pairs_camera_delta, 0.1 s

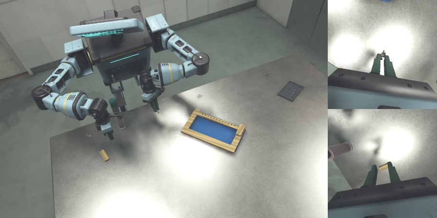R -272 133 1325, 12 66 74, 36 67 -65, 30. L -45 0 1511, 26 83 49, -65 53 -55, 11. Base. Camera 1197, -12 -65 -75

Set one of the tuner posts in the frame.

R: position x=-36 y=+11 z=+28 rotation rx=-1.1 ry=-6.7 rz=-7.3 | L: position x=+45 y=+1 z=-15 rotation rx=+8.3 ry=+7.5 rz=+4.5 grip=-11
